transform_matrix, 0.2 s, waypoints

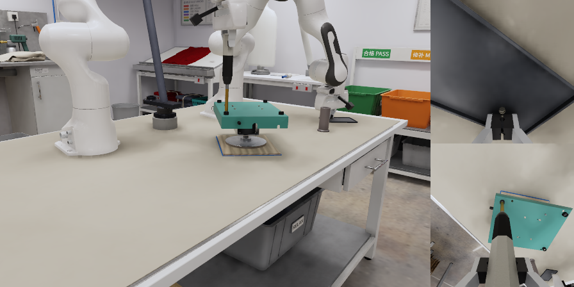R 412 -120 341, 4 6 -100, -83 56 0, 28. L 434 635 18, -5 1 -100, -25 -97 0, 2. Camera 1067 -962 345, -61 74 -28, 77 64 2
right matrix: -0.554 -0.832 0.040 0.412 -0.829 0.555 0.061 -0.120 -0.073 0.000 -0.997 0.341; gripper: 0.028
left matrix: 0.966 -0.252 -0.053 0.434 -0.251 -0.968 0.014 0.635 -0.055 0.000 -0.998 0.018; gripper: 0.002

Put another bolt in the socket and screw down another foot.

right matrix: -0.557 -0.830 0.038 0.412 -0.828 0.558 0.061 -0.120 -0.072 0.002 -0.997 0.341; gripper: 0.000
left matrix: 0.967 -0.251 -0.053 0.434 -0.250 -0.968 0.014 0.635 -0.055 -0.001 -0.999 0.037; gripper: 0.005
